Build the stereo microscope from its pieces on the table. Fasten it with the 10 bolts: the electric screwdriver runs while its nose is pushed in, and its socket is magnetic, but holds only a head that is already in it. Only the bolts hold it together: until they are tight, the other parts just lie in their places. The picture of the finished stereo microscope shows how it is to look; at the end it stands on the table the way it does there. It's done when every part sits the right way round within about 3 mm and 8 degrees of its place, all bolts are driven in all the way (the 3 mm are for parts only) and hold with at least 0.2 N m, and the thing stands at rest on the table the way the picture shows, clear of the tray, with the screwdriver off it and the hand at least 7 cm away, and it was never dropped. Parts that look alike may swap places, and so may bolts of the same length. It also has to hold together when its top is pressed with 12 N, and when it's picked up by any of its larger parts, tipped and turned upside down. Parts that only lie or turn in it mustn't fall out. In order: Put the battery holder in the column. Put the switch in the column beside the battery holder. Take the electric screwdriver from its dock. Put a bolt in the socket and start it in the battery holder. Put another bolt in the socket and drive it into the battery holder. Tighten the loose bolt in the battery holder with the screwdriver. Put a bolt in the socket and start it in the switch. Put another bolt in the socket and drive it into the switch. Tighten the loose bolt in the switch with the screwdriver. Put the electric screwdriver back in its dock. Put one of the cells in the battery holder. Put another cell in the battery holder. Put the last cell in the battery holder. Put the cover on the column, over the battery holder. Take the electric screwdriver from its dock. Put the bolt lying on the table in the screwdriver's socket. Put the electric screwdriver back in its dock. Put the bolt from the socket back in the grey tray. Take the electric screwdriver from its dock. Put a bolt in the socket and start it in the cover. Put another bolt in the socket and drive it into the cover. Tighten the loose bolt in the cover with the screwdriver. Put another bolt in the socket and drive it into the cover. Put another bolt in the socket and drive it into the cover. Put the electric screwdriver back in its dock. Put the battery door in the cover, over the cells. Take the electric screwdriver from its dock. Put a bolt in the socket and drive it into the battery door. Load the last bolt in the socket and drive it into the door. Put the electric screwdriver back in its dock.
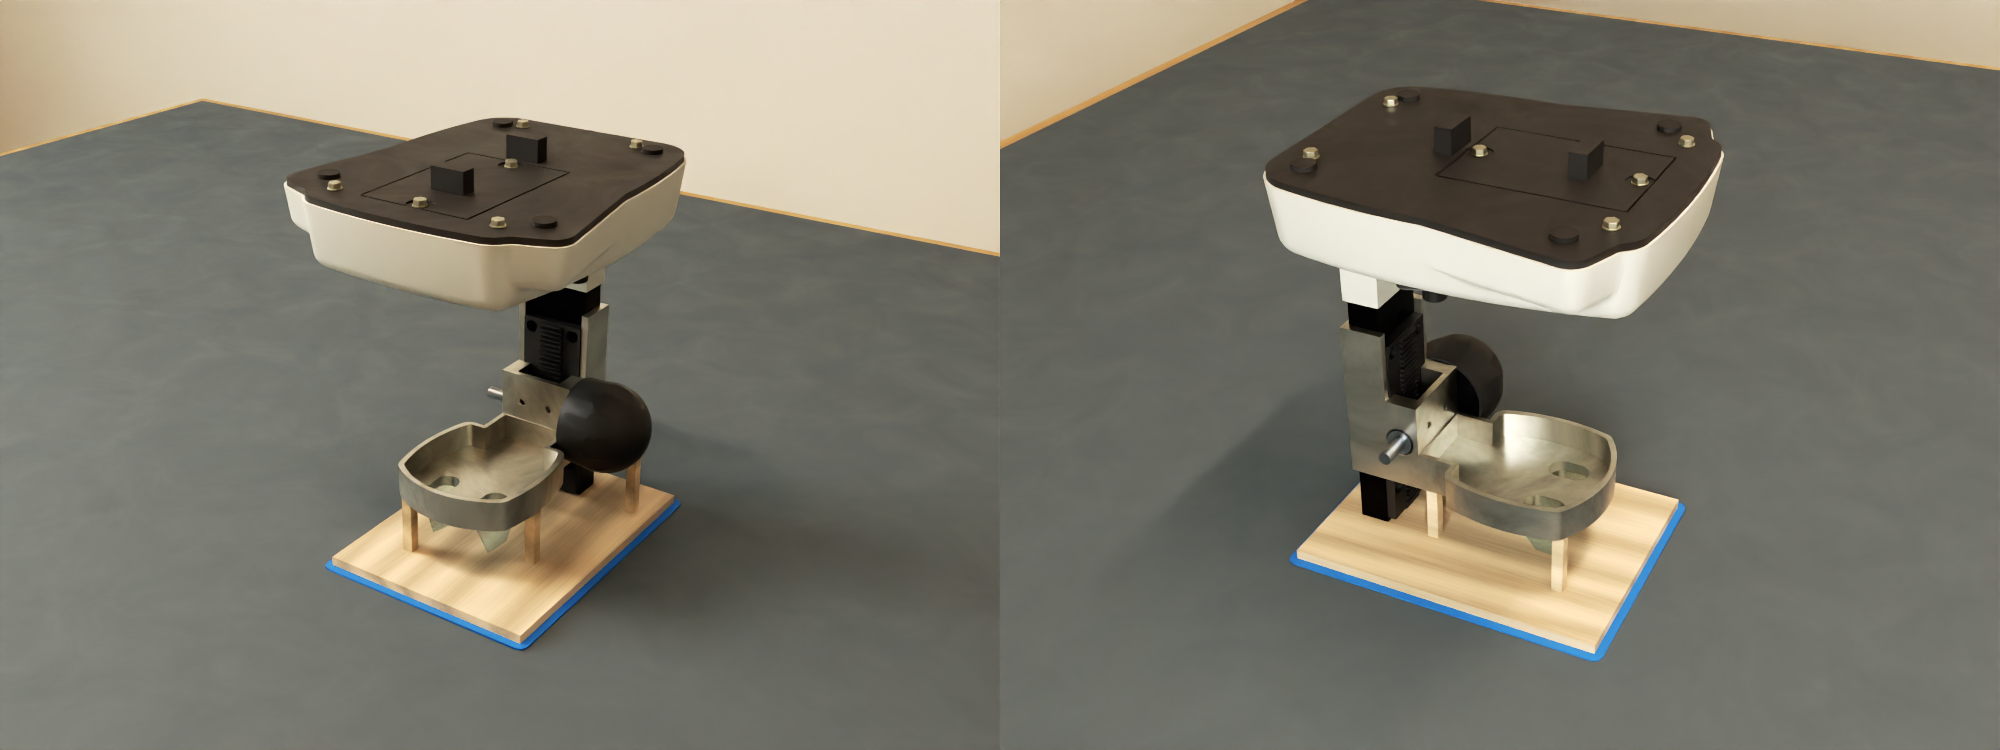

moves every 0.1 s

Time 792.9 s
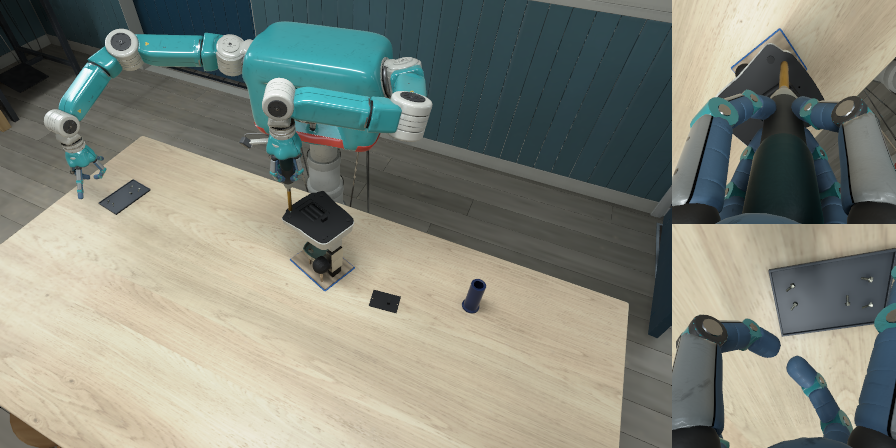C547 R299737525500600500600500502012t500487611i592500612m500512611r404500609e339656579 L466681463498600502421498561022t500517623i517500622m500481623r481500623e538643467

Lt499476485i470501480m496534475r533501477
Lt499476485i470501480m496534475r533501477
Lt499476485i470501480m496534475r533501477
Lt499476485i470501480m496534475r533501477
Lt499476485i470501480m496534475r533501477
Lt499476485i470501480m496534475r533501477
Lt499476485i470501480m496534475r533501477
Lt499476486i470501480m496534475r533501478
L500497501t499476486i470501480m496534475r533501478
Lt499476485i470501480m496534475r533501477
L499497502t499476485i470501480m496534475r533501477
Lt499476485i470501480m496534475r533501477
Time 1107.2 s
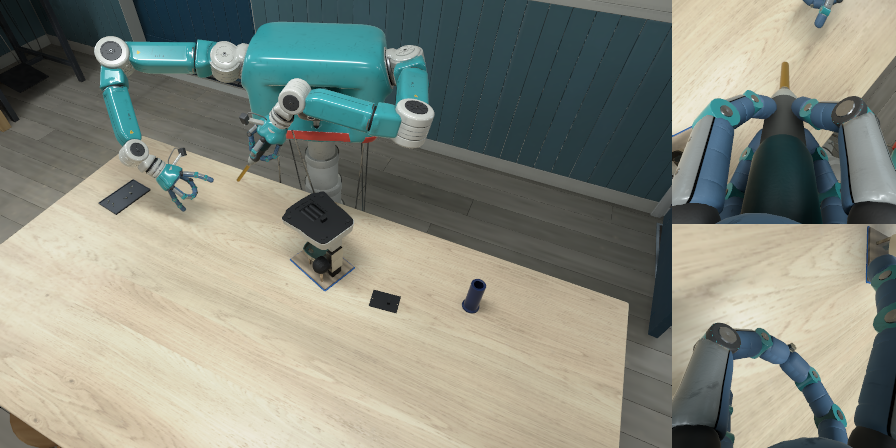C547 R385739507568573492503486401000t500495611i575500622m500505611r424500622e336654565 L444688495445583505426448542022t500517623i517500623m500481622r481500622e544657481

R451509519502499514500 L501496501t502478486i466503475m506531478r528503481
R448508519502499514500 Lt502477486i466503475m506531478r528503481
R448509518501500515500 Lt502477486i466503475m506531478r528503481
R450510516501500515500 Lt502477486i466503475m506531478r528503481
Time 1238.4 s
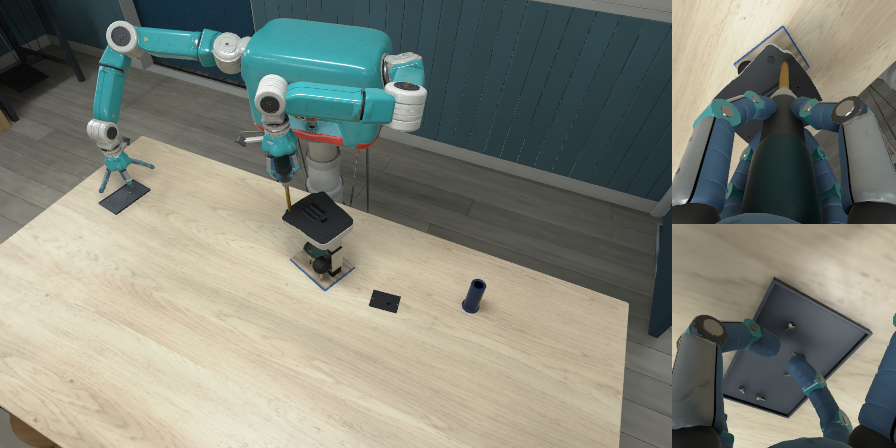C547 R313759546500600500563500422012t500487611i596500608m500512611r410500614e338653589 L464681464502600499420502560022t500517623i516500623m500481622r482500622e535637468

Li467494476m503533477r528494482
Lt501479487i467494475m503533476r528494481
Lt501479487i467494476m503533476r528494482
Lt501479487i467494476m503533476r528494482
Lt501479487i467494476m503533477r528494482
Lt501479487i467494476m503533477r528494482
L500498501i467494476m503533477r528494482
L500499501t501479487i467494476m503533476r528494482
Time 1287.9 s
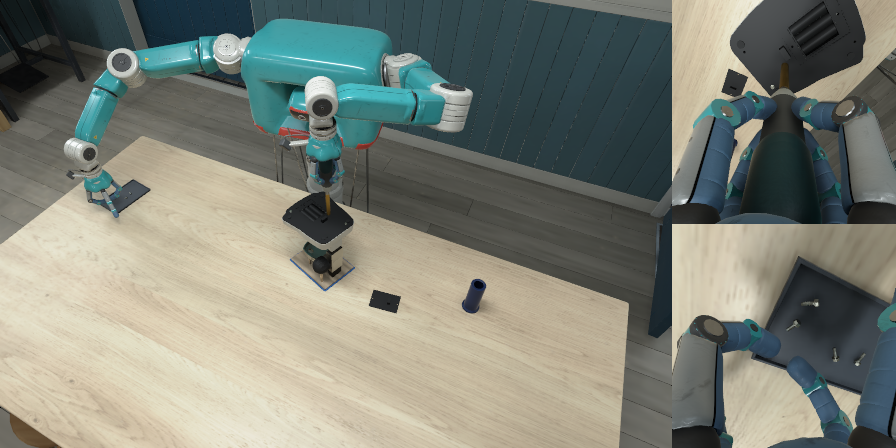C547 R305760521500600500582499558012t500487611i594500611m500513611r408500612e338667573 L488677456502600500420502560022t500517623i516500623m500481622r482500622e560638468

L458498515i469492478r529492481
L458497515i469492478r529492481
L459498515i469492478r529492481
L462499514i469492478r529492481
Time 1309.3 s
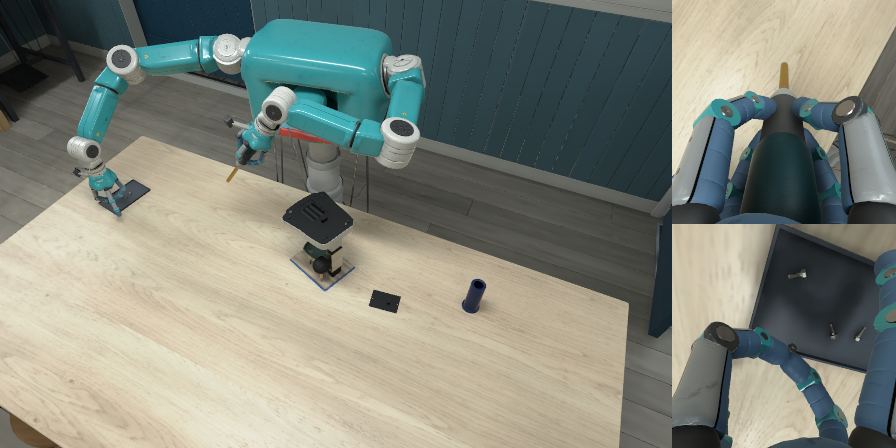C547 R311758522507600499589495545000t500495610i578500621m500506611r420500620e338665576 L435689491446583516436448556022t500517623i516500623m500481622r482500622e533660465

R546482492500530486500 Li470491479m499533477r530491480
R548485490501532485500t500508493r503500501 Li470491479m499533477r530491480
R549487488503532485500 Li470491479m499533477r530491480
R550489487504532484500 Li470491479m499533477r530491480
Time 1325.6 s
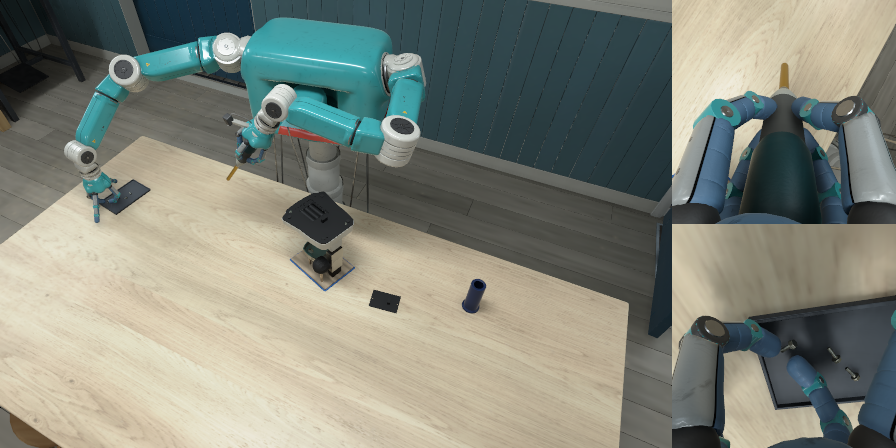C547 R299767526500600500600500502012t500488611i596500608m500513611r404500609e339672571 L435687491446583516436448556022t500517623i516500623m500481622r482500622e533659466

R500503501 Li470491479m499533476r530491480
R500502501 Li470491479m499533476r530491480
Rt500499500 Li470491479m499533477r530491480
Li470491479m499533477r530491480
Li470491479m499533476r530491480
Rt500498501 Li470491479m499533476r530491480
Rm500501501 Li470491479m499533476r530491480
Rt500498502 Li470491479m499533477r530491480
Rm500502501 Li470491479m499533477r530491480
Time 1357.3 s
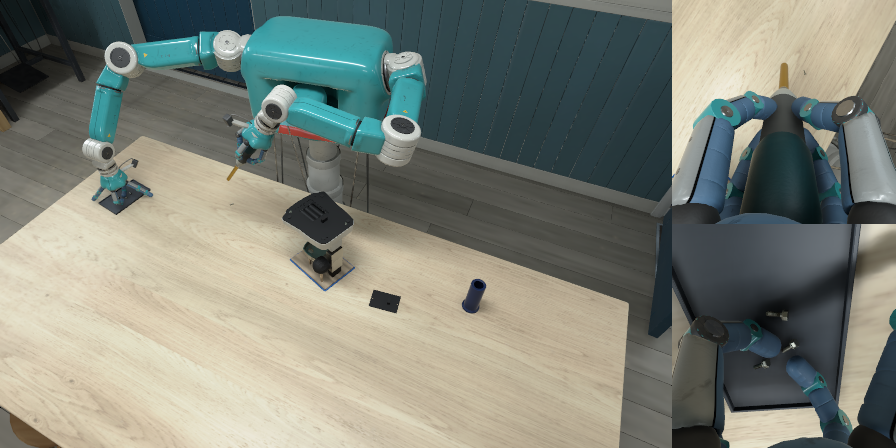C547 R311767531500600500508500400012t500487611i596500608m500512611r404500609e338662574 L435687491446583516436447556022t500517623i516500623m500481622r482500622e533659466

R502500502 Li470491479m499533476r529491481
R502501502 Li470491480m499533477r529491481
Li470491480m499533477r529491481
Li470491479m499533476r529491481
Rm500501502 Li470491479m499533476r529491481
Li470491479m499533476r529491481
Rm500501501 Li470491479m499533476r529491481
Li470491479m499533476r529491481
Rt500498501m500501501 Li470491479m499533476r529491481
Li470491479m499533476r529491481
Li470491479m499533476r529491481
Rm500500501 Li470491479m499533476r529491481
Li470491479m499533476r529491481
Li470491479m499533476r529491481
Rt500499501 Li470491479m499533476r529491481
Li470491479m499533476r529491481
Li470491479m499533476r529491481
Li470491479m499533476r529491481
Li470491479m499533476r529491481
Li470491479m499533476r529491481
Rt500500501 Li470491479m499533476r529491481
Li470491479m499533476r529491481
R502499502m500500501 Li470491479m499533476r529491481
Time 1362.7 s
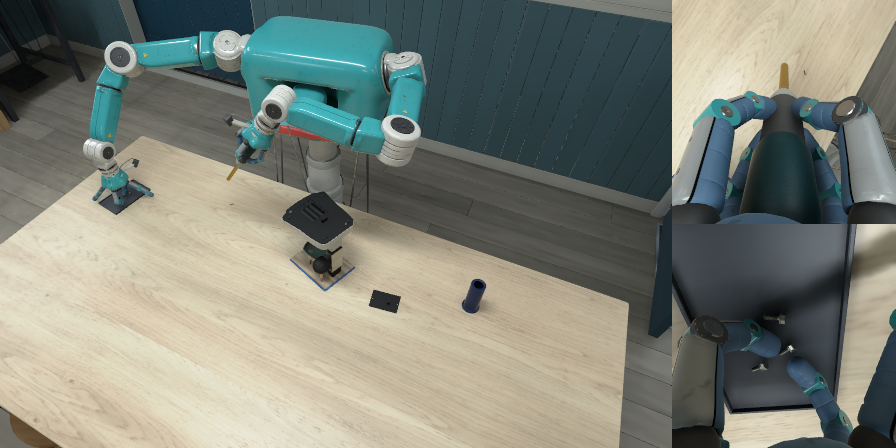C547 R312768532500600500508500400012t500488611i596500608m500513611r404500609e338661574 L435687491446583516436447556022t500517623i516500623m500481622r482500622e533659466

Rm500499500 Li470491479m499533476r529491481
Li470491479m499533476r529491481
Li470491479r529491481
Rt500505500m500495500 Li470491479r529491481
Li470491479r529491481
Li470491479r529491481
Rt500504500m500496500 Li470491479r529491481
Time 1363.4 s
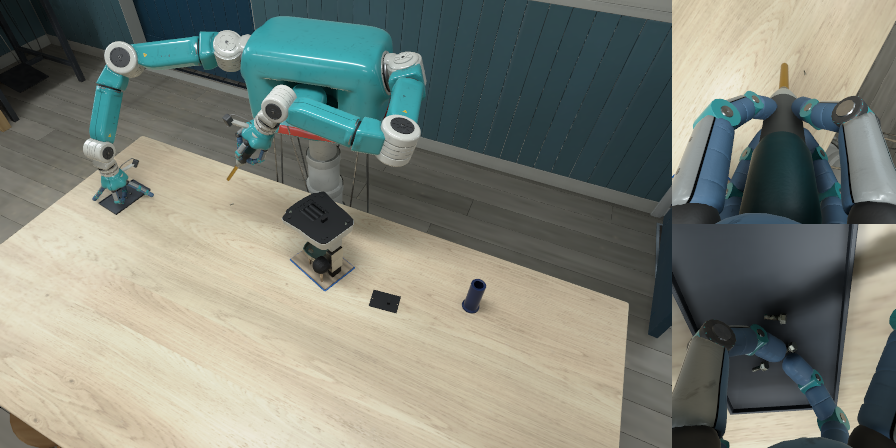C547 R312768532500600500508500400003t500492611i596500608m500508611r404500609e338662574 L435687491446583516436447556022t500517623i516500623m500481622r482500622e533659466

Rt500504501m500496501 Li470491479r529491481
Rt500504501m500496501 Li470491479r529491481
Rt500500499m500499499 Li470491479r529491481
Rt500501497i496500504m500496496r503500502 Li470491479r529491481
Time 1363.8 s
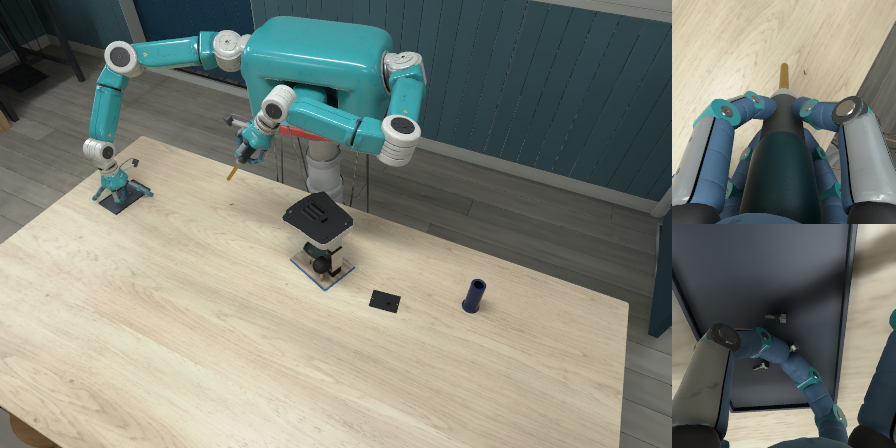C547 R312767532500600500508500400000t500495612i596500608m500506612r404500609e338661575 L436687491446583516436447556022t500517623i516500623m500481622r482500622e533659466

Ri495500504r505500504 Li470491479r529491481
Rt500504498i495500504m500495497r505500504 Li470491479r529491481
Rt500504499i495500504r505500504 Li470491479r529491481
Ri495500504r505500504 Li470491479r529491481
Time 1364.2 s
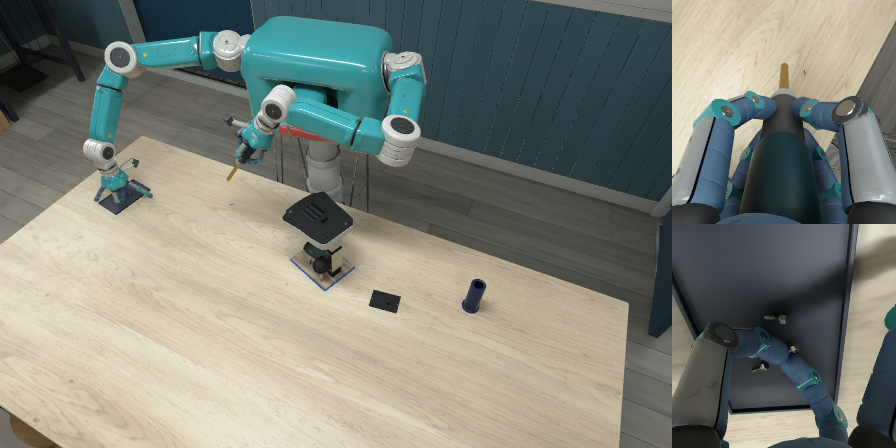C547 R312768532500600500508500400000t500495610i591500613m500506611r409500613e338662574 L435687491446583516436447556022t500517623i516500623m500481622r482500622e533659466

Ri495500504r505500504 Li470491479r529491481
Rt500505497m500492495r504500503 Li470491479r529491481
Ri498500501m500491494 Li470491479r529491481
R500499501t500506496i499500500m500490493r502500501 Li470491479r529491481
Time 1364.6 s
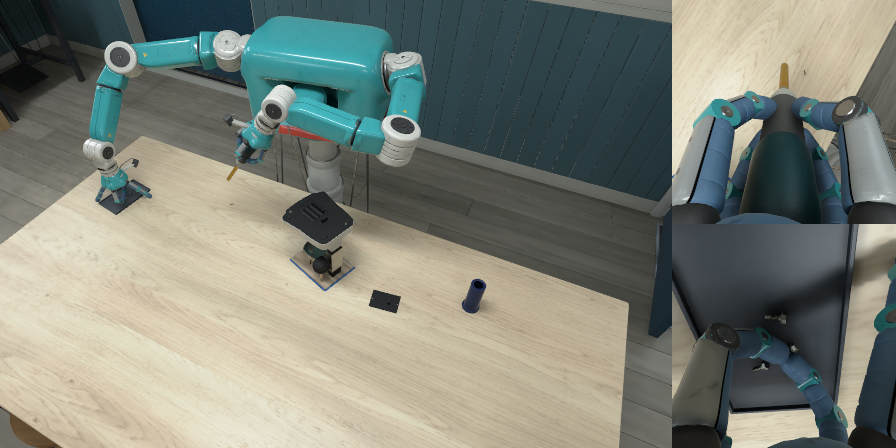C547 R312767532500600500508500400000t500495611i588500615m500506611r411500615e338661575 L435687491446583516436447556022t500517623i516500623m500481622r482500622e533659466

R500496501 Li470491479r529491481
R501491500t500507495i496500502m500489492r503500502 Li470491479r529491481
R502484500t500507494i494500504m500488490r504500503 Li470491479r529491481
R508478498499500498500t500508494i495500503m500487490r505500503 Li470491479r529491481
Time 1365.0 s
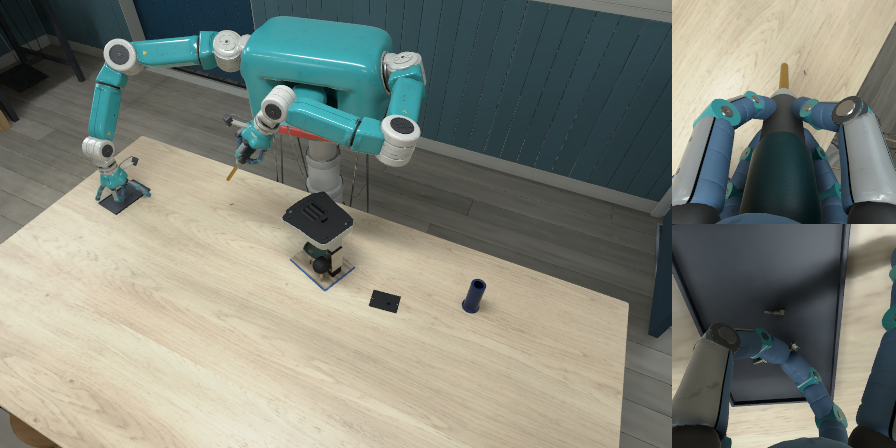C547 R312765532500600500508500400000t500495611i585500617m500506611r414500617e338659576 L435687491446583517436447556022t500517623i516500623m500481622r482500622e533659466

R521472493498501494500t500508493i495500503m500486489r503500502 Li470491479r529491481
R533471488497502490500t500509493i495500502m500486488r502500501 Li470491479r529491481
R542476485496503487500t500509492i496500502m500485487r503500501 Li470491479r529491481
R547482484496503486500i496500502 Li470491479r529491481
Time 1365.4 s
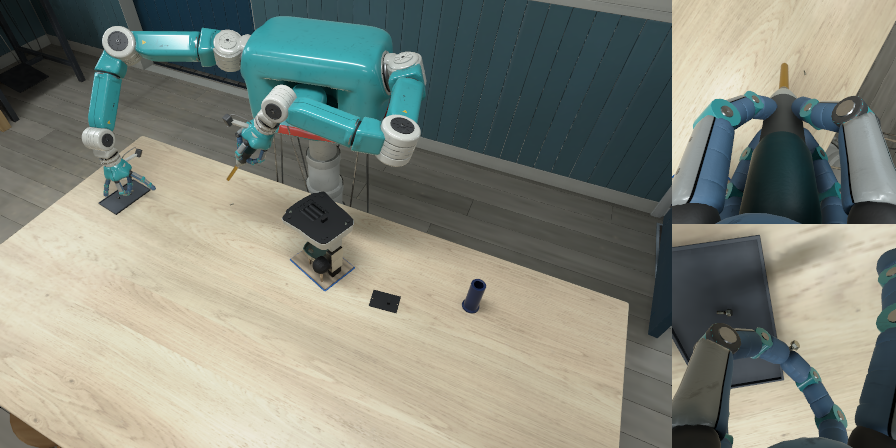C547 R325754527513599496505495400000t500495611i579500620m500506611r418500619e338653580 L435687491446583516436447556022t500517623i516500623m500481622r482500622e533659466

R549487484496503485500i497500502r504500502 Li470491479r529491481
R549489484496502485500r505500502 Li470491479r529491481
R549490483496502485500i498500501 Li470491479r529491481
R548490483496503485500 Li470491479r529491481
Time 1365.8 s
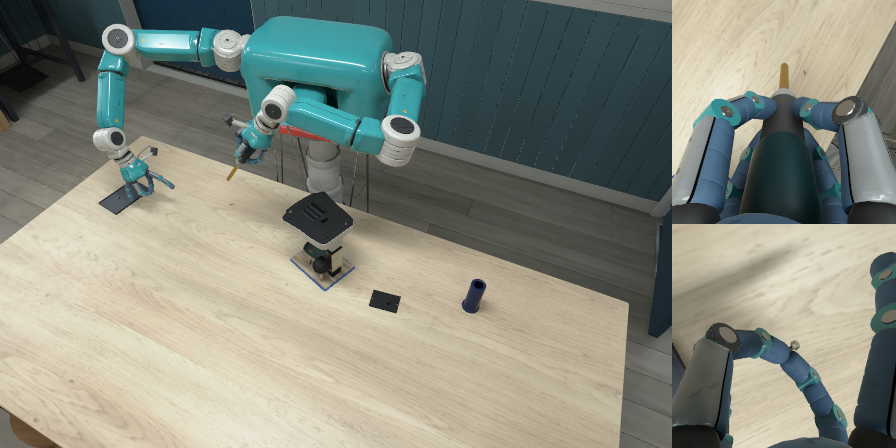C547 R347749519534593489499489401000t500495611i577500621m500506611r423500621e338653580 L435687491446583516436447556022t500517623i516500623m500481622r482500622e533659466

R549489484496503485500 Li470491479r529491481
R549487485496502485500e501502493 Li470491479r529491481
R548487485496502484500 Li470491479r529491481
R549488485497502484500 Li470491479r529491481
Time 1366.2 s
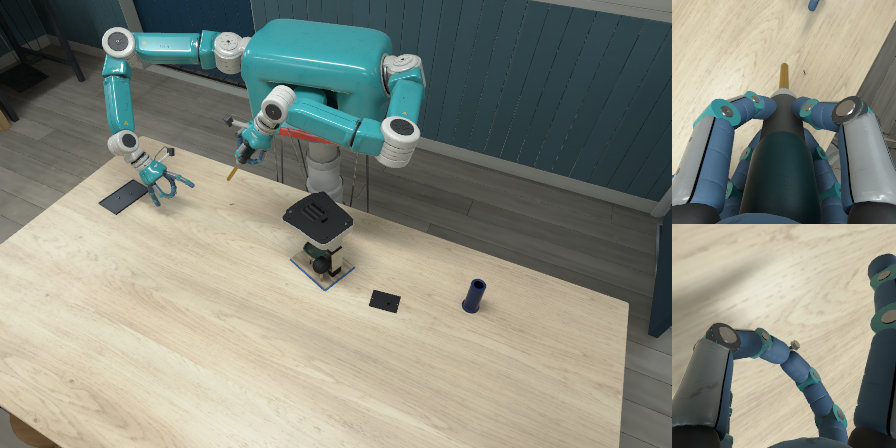C547 R369745512554583483492485401000t500495611i576500622m500506611r424500621e338654577 L435688491446583517436447556022t500517623i516500623m500481622r482500622e533660465

R549488483497502485500 Li470491479r529491481
R550489482497502485500 Li470491479r529491481
R551490482497502484500 Li470491479r529491481
R548490483497502486500m500484486 Li470491479r529491481
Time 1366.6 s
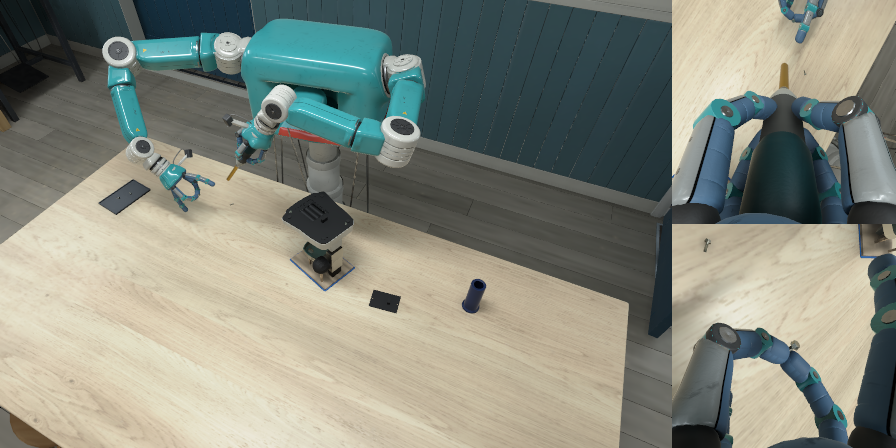C547 R391740504571567478486483402000t500495611i575500622m500506611r424500621e338659571 L435687491446583516436447556022t500517623i516500623m500481622r482500622e533660465

R539491488498502489500 Li470491479r529491481
R526493493498501492500 Li470491479r529491481
R513496498 Li470491479r529491481
Li470491479r529491481
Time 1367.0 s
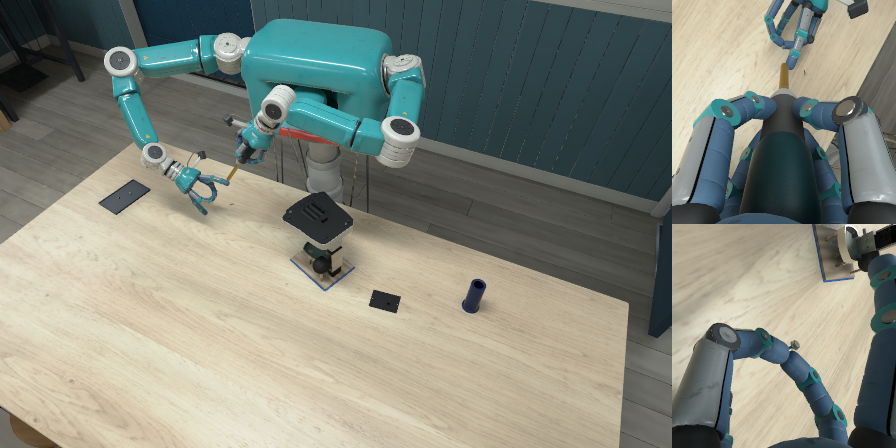C547 R403738500578558475482483403000t500495611i575500622m500506611r424500621e339664567 L435687491446583516436447556022t500517623i516500623m500481622r482500622e533660465

Li470491479r529491481
R499498501500500499500 Li470491479r529491481
Li470491479r529491481
Li470491479r529491481
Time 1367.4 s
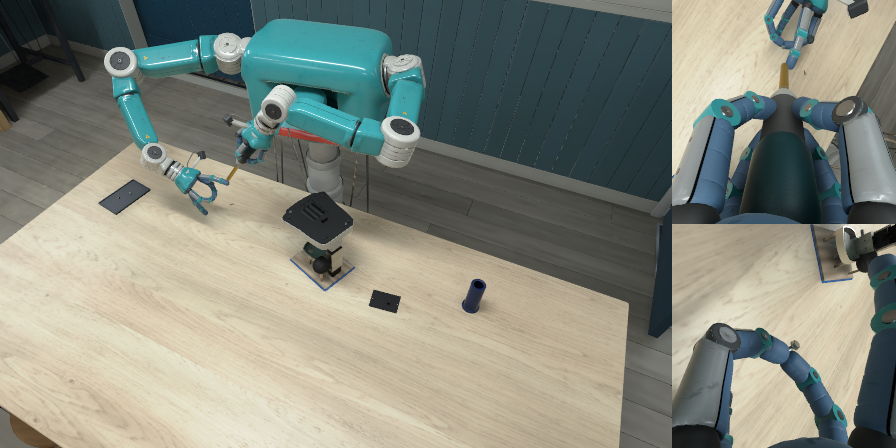C547 R403738500578557475482483403000t500495611i575500622m500506611r424500621e339664568 L435687491446583516436447556022t500517623i516500623m500481622r482500622e533660465

Li470491479r529491481
Rt500512489m500481482 L499500501i470491479r529491481
Rt500514487m500479478 L494506502i470491479r529491481
Rm500478478 L489514504i470491479r529491481
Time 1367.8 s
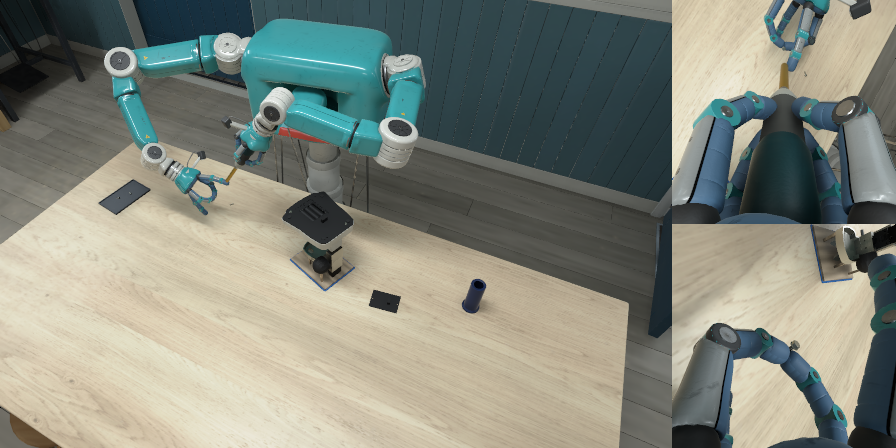C547 R403738500578557475482483403000t500495611i575500622m500506611r424500621e339664568 L434690491446583516436447556022t500517623i516500623m500481622r482500622e532660466

L483523506i470491479m499533476r529491481
L481527507i470491479m499533476r529491481
L483525507i470491479m499533476r529491481
L487519506i470491479m499533476r529491481
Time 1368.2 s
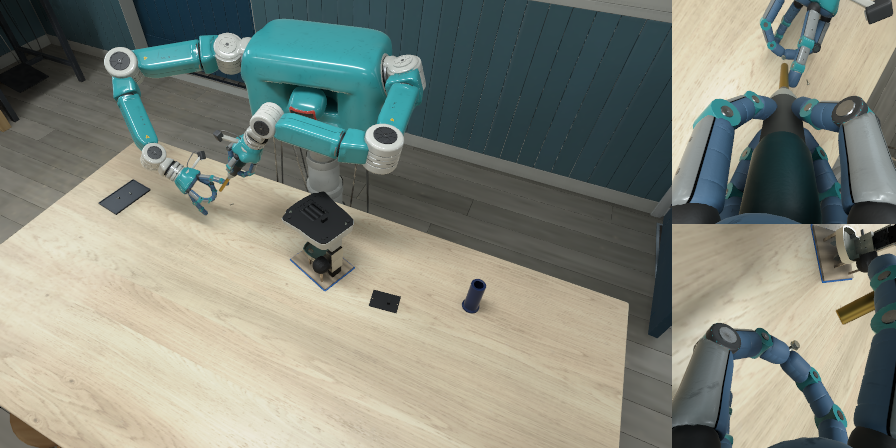C547 R403738500578557475482483403000t500495611i575500622m500506611r424500621e339664568 L427700493446583517436447556022t500517623i516500623m500481622r482500622e525666468

L491511504i470491479m499533476r529491481
L496506502i470491479m499533476r529491481
L499501501i470491479r529491481
Li470491479m499533476r529491481
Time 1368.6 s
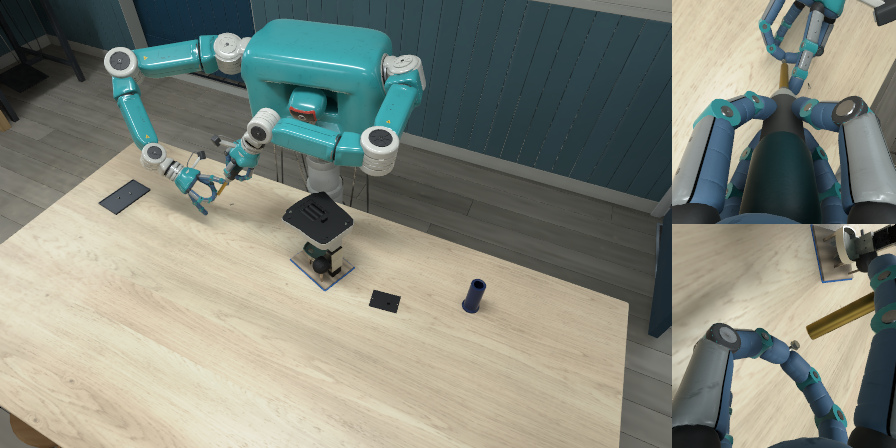C547 R403738500578557475482483403000t500495611i575500622m500506611r424500621e339664568 L424705494446583516436447556022t500517623i516500623m500481622r482500622e523669469

Li470491479r529491481
Li470491479r529491481
Li470491479r529491481
Li470491479r529491481
Li470491479r529491481
Li470491479r529491481
Li470491479r529491481
Li470491479r529491481
Li470491479r529491481
Li470491479r529491481
Rm500478477 Li470491479r529491481
Li470491479r529491481
Li470491479r529491481
Li470491479r529491481
Li470491479r529491481
Li470491479r529491481
Li470491479r529491481
Li470491479r529491481
L499498501i470491479r529491481
L498500501i470491479r529491481
L497501501i470491479r529491481
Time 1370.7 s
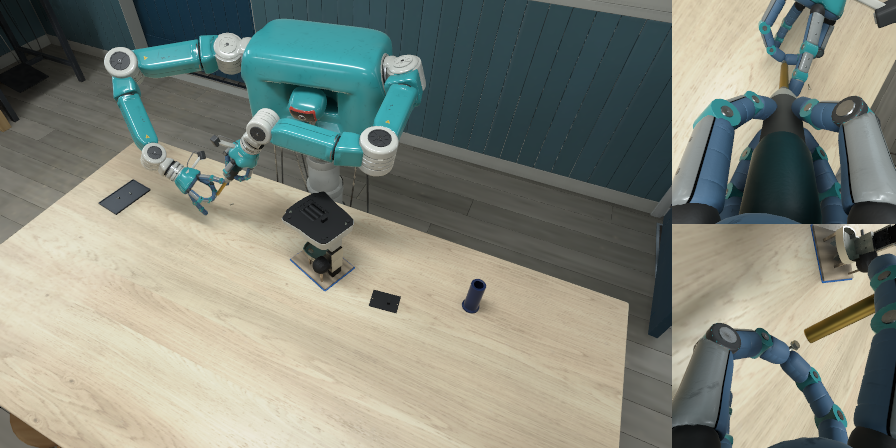C547 R403738500578557475482483403000t500495611i575500622m500506611r424500621e339664568 L423705494446583516436447556022t500517623i516500623m500481622r482500622e522669469

L497501501i470491479r529491481
L496501501i470491479r529491481
L497501501i470491479r529491481
L498500502i470491479r529491481
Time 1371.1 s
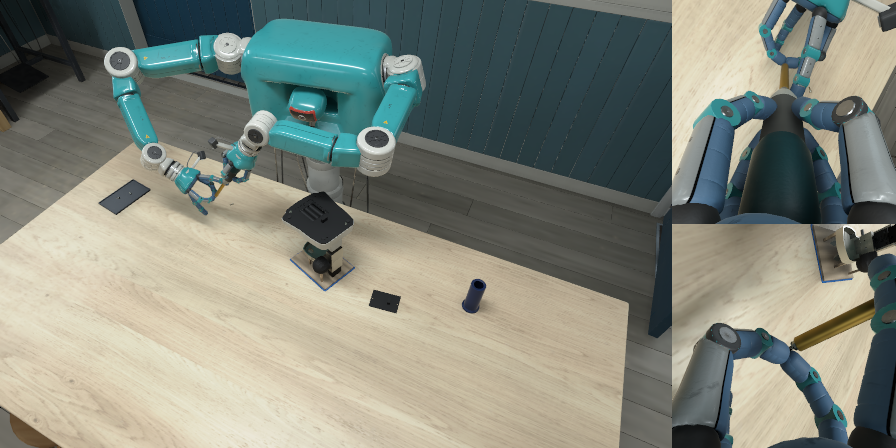C547 R403738500578557475482483403000t500495611i575500622m500506611r424500621e339664568 L422707494446583517436447556022t500517623i516500623m500481622r482500622e521670469

L499499502i470491479r529491481
L500499502500499500500i470491479m499533477r529491481
L500499503i470491479m499533477r529491481
L500499503506490498500i470491479m499533477r529491481
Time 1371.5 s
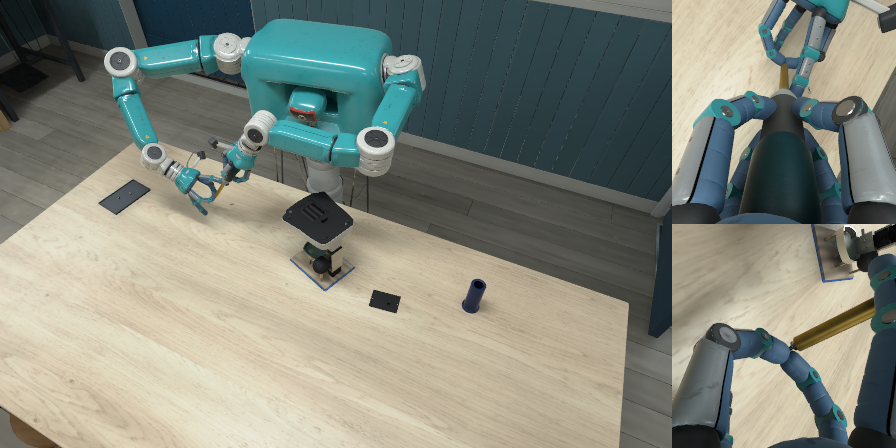C547 R403738500578557475482483403000t500495611i575500622m500506611r424500621e339664568 L421707495446583516434447553022t500517623i516500623m500481622r482500622e521670469

L501499503515476496500i470491479m499533477r529491481
L501499503521466494500i470491479r529491481
L501499502525462492500i470491479r529491481
L500499502526460492500i470491479r529491481
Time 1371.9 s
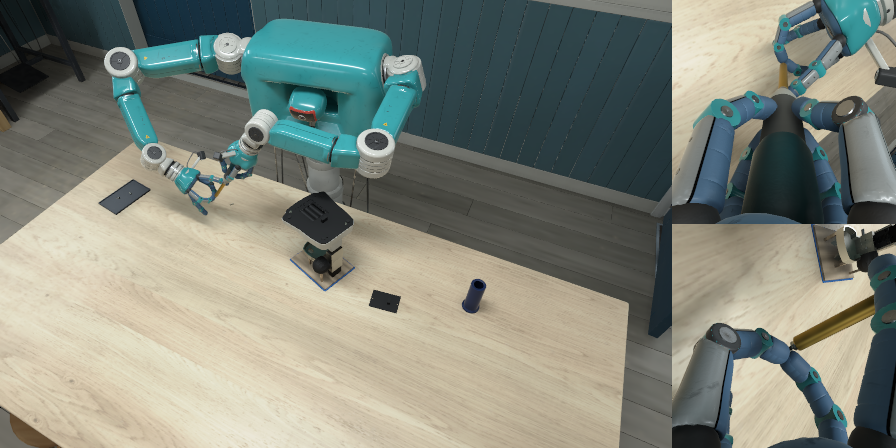C547 R403738500578557475482483403000t500495611i575500622m500506611r424500621e339664568 L422707495446583515416446497022t500517623i516500623m500481622r482500622e521671470

L500500502526459492500i470491479r529491481
L500500502525461493500i470491479r529491481
L500499502523465494500i470491479r529491481
L500498502517474496500i470491479r529491481
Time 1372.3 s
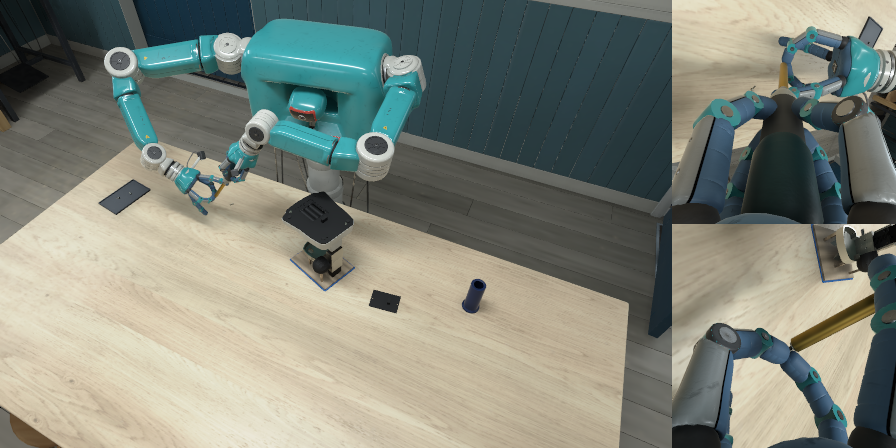C547 R403738500578557475482483403000t500495611i575500622m500506611r424500621e339664568 L422708495446583515430466437022t500517623i516500623m500481622r482500622e520675470

L500498502508487498500i470491479r529491481
Li470491479r529491481
Li470491479r529491481
Li470491479r529491481
Li470491479r529491481
Li470491479r529491481
Li470491479r529491481
Li470491479r529491481
Li470491479r529491481
Li470491479r529491481
Li470491479r529491481
Li470491479r529491481
Li470491479r529491481
R501498500t500513489m500480480 Li470491479r529491481
Rt500506495m500490492 Li470491479r529491481
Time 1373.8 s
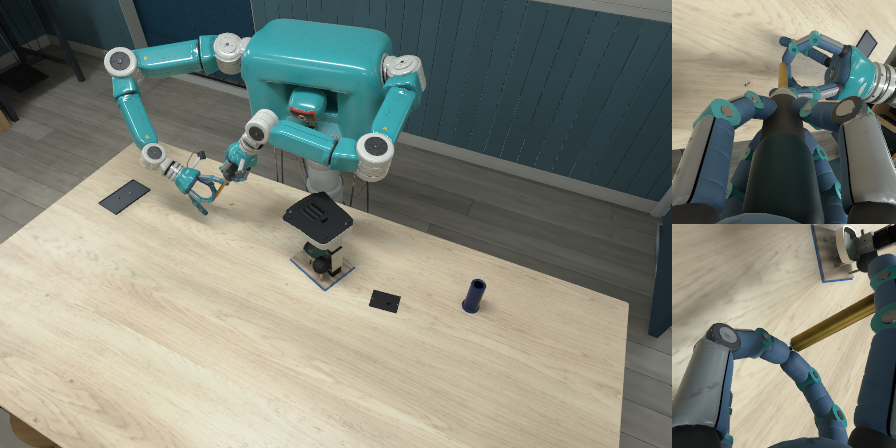C547 R403738500578557475482483403000t500495611i576500622m500506611r424500621e339664568 L422708495446583514434469432022t500517623i516500623m500481622r482500622e520675470

Rt500499500m500500501 Li470491479r529491481
Rt500498500m500502500 Li470491479r529491481
Rt500497500m500503500 Li470491479r529491481
Rt500496500m500505500 Li470491479r529491481
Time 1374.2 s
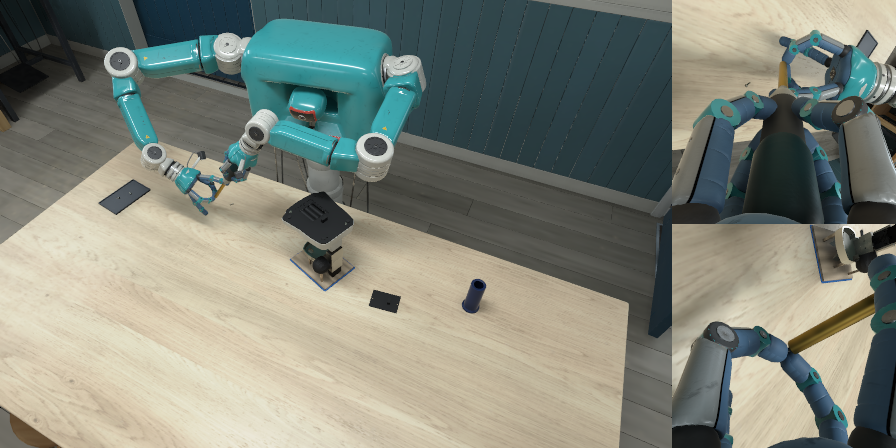C547 R403738500578557475482483403000t500494612i576500622m500506612r424500621e339664567 L422708495446583514434469432022t500517623i516500623m500481622r482500622e520675471

Rt500493500i508500496m500506500r492500496 Li470491479r529491481
Ri512500494r486500493 Li470491479r529491481
Rt500497500i512500493 Li470491479m500533476r529491481
Ri511500493r488500492 Li470491479r529491481
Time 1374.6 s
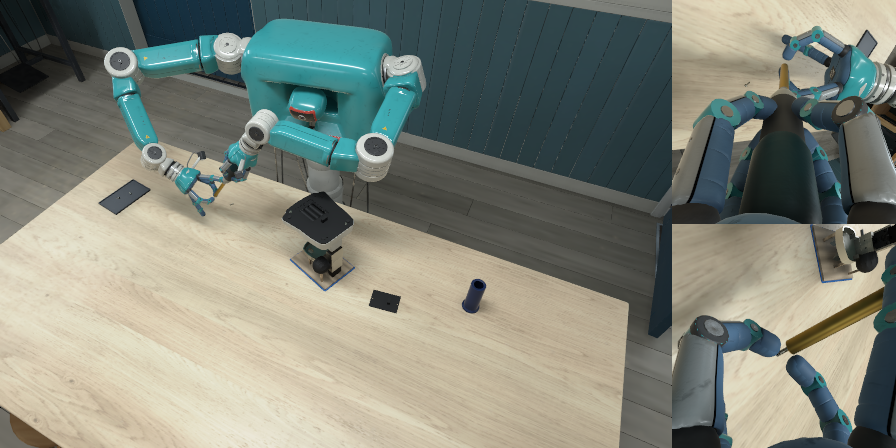C547 R403738500578557475482483403012t500487612i586500617m500512611r412500616e339664567 L422708495446583514434469432022t500517623i516500623m500481622r482500622e520675471

Ri508500494 Li470491479r529491481
R499498501i508500494r494500495 L501496500i470491479r529491481
R498497502r497500497 L502495500i470491479r529491481
R493493503500500501500i503500497r497500497 L507489499500501500500i470491479r529491481
